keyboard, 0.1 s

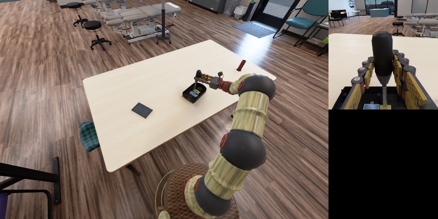R 273 629 780, -73 17 66, 67 0 75, 36. Base. Camera 794, 0 81 59, 100 0 0

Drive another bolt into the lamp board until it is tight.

> x36
